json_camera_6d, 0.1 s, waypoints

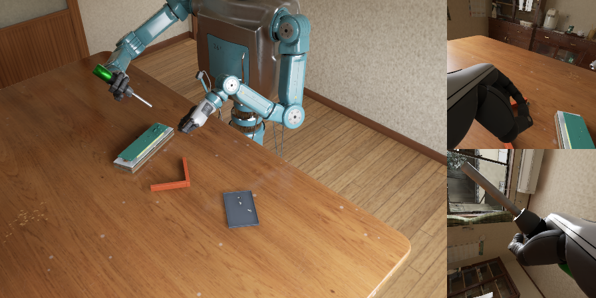R -345 -155 1333, -18 78 -60, 61 -39 -69, 0, tips 35 64 103, 20 38 68, 5 38 67. L -151 -69 1459, -76 47 45, 5 -65 76, 0, tips 18 -38 106, 19 -51 108, 7 -45 63. Base. Camera 1044, -1 -77 -64
{"right": {"position": [-0.345, -0.155, 1.333], "rotation": [0.770, 0.494, 0.403, 0.611, -0.391, -0.689], "gripper": 0.000, "thumb": [0.035, 0.064, 0.103], "index": [0.020, 0.038, 0.068], "middle": [0.005, 0.038, 0.067]}, "left": {"position": [-0.151, -0.069, 1.459], "rotation": [-0.644, -0.602, -0.472, 0.047, -0.647, 0.761], "gripper": 0.000, "thumb": [0.018, -0.038, 0.106], "index": [0.019, -0.051, 0.108], "middle": [0.007, -0.045, 0.063]}, "base": [0.000, 0.000, 0.000]}

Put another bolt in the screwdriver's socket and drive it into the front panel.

{"right": {"position": [-0.325, -0.139, 1.345], "rotation": [0.775, 0.482, 0.409, 0.609, -0.392, -0.690], "gripper": 0.000, "thumb": [0.034, 0.065, 0.102], "index": [0.021, 0.047, 0.057], "middle": [0.006, 0.045, 0.059]}, "left": {"position": [-0.149, -0.068, 1.457], "rotation": [-0.644, -0.617, -0.453, -0.014, -0.582, 0.813], "gripper": 0.000, "thumb": [0.018, -0.042, 0.104], "index": [0.019, -0.048, 0.106], "middle": [0.007, -0.045, 0.063]}, "base": [-0.001, 0.000, 0.000]}
